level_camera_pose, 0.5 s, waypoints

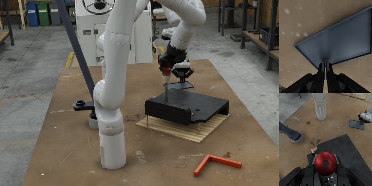R 96 535 1575, -31 82 49, 85 1 53, 37. L 212 783 2060, 5 94 32, -99 0 16, 2. Camera 814, -2 38 92, 100 4 0
R524634644469582549585501553037 L553696765505594532401500516002

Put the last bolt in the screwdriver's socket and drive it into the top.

R530623649471577557591504541027 L552688762507597524400506503001
